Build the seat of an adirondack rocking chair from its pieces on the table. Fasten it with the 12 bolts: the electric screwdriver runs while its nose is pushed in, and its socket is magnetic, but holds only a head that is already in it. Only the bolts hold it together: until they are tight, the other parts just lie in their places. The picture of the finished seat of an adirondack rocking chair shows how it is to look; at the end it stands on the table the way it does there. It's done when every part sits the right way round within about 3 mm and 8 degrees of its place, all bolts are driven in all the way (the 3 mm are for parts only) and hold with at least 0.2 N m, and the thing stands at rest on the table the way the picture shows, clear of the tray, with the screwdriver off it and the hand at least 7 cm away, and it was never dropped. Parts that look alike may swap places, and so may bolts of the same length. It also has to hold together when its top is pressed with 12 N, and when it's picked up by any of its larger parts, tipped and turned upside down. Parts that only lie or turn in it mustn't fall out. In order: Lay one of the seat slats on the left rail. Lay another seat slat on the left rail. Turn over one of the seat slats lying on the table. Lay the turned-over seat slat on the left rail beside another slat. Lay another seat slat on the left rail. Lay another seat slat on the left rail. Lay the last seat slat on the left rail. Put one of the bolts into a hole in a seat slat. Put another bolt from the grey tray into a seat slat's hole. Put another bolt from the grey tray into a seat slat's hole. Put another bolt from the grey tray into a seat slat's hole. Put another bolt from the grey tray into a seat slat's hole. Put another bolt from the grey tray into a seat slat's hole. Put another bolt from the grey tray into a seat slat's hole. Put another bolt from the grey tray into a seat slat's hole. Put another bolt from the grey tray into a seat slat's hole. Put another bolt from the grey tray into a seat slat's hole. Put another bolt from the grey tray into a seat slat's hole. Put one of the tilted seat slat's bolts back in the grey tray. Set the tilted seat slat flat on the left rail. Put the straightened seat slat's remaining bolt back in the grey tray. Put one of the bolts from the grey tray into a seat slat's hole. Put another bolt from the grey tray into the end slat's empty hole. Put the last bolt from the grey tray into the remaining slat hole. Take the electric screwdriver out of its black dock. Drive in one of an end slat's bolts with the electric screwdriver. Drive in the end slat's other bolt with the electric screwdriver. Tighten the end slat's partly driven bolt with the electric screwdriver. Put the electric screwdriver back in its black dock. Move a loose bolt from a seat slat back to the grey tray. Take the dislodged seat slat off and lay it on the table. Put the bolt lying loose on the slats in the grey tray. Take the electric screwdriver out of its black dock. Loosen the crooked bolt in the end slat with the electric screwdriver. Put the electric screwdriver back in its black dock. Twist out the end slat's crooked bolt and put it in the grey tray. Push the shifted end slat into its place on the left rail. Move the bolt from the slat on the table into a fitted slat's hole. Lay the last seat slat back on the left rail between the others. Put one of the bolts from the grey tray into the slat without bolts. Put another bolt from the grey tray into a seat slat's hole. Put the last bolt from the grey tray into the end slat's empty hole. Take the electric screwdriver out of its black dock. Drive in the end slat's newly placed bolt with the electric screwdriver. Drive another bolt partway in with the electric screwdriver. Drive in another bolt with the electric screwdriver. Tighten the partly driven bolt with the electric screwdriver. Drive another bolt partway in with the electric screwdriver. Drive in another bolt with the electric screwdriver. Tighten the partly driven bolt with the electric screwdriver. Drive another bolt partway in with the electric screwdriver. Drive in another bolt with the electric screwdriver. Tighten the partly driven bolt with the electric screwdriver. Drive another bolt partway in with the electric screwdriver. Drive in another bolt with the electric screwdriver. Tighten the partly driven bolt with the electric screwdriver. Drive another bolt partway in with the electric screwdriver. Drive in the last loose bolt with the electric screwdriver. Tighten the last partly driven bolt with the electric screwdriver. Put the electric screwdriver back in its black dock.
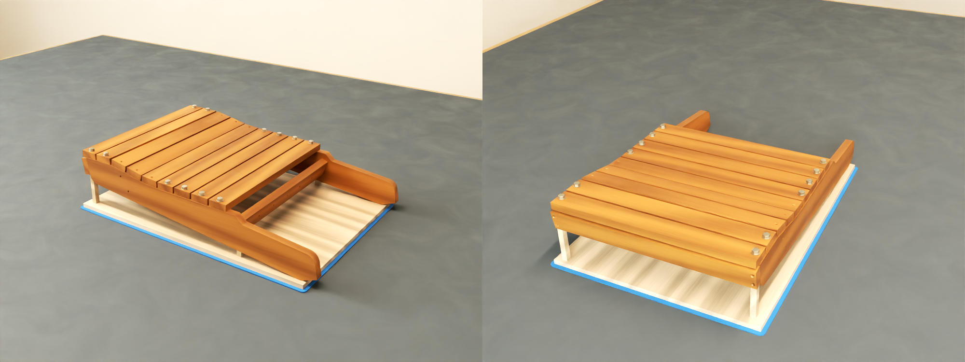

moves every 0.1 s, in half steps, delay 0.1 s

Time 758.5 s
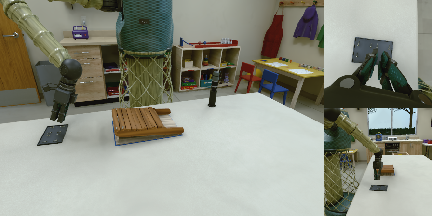C526 R385608448461592492493505600012e331477500

R492530497
R500512500
R502502502
hold
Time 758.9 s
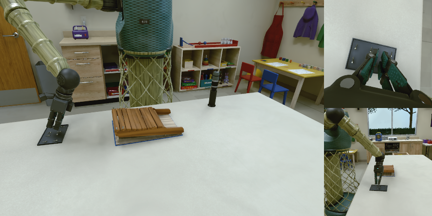C526 R380615445457590496485497599012e335480498

hold
hold
hold
hold
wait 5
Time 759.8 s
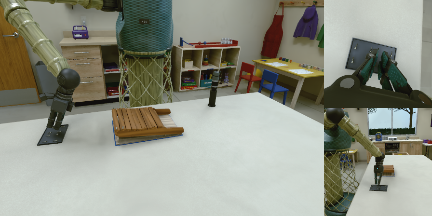C526 R380615446457590495485498599012e335480498

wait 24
R502500502498500504500
R504502502497500516500
R508504502496500526500
R512506501496500530500
R510506503496500532500e565518456
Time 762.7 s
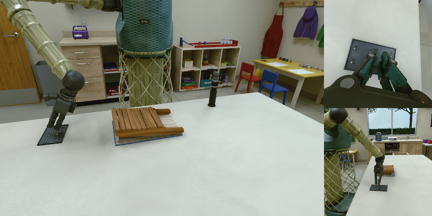C526 R381616446448585494485498599012e340480493

R508506503494498534500
R508508502494498532500
R510510501496500530500
R510506499495500524500
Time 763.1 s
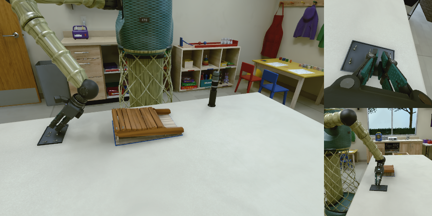C526 R383618446429570491485498599012e354484484

R506506500
R502506502500500504500
R498506502
R500504500
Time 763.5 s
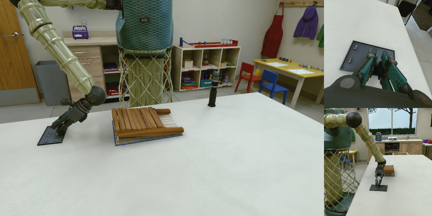C526 R384619446422562490485498599012e362488481

hold
R500502500500500500489
hold
hold
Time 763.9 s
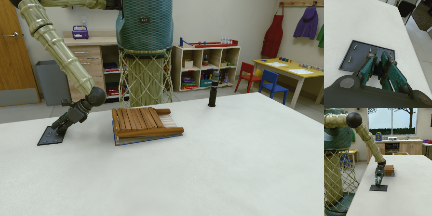C526 R384620446422561490485498599011e362488480

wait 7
R500498502
R500482502
R504460502498500498500
R523440513490504493500
